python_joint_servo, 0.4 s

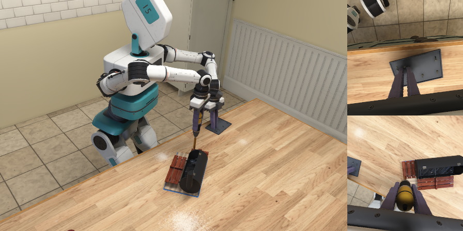R joints 129 21 -124 90 -53 75 54, 475 -112 198, 0 -1 -100, 0 -100 1, 36. L joints 76 47 -86 109 -108 80 -134, 468 183 17, 16 -5 -99, 30 95 0, 9. Torso joints 280. Base. Camera 935 -1310 1094, -37 75 -55, 88 48 6
right.servo_j([2.244, 0.368, -2.157, 1.576, -0.929, 1.318, 0.936])
right.gripper.move(0.036)
left.servo_j([1.326, 0.814, -1.505, 1.906, -1.889, 1.402, -2.342])
left.gripper.move(0.009)
torso.move(0.280)
base.move(0.000, 0.000, 0.000)

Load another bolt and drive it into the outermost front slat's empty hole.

right.servo_j([2.239, 0.367, -2.160, 1.576, -0.934, 1.312, 0.938])
right.gripper.move(0.026)
left.servo_j([1.321, 0.814, -1.508, 1.904, -1.894, 1.396, -2.342])
left.gripper.move(0.000)
